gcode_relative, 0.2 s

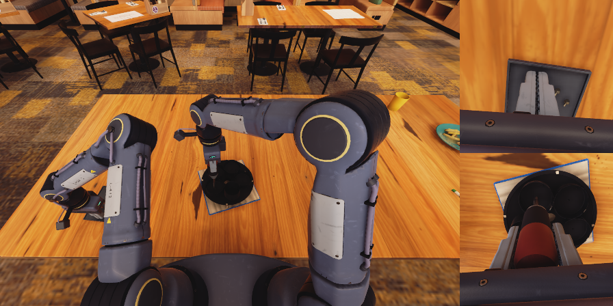R 436 61 204, 0 1 -100, 99 17 0, 37. L 328 503 15, 0 0 -100, 3 100 0, 2. Base. Head 0 50. Camera 50 1 728, 64 0 -77, 0 -100 0

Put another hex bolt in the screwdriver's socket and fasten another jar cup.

T1 G91 G1 X0.1 Y-0.1 Z-0.5 A0.0 B0.0 C0.0 S0.6
T2 G91 G1 X0.0 Y0.0 Z0.0 A0.0 B0.0 C0.0 S0.1
